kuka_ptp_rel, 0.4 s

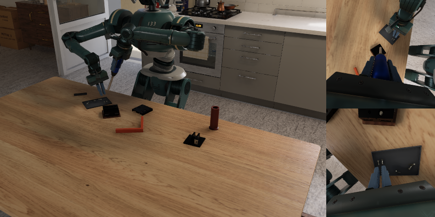R joints 68 48 -89 119 -100 80 5, 331 -144 820, -16 12 -98, 90 -40 -20, 8. L joints 100 41 -89 109 -70 71 -20, 418 52 1037, -1 -44 -90, -100 -3 2, 35. Torso joints 373. Base. Camera 1525 1064 1551, -74 -49 -45, -55 83 0

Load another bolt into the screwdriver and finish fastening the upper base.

R: PTP_REL {A1 -2.41, A2 -0.65, A3 -1.98, A4 -1.16, A5 -4.24, A6 -1.17, A7 2.35}
R: GRIP(8.8)
L: PTP_REL {A1 -0.33, A2 1.17, A3 0.25, A4 0.32, A5 0.73, A6 -1.14, A7 4.17}
L: GRIP(0.0)
